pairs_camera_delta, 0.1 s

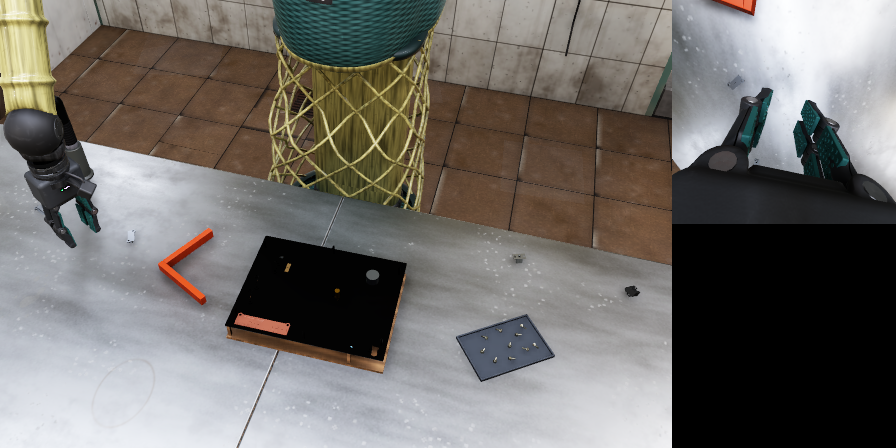R -490 5 1213, 1 69 73, -67 55 -51, 40. Base. Camera 1762, 0 -69 -73

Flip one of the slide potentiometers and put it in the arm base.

position x=+12 y=-3 z=+5
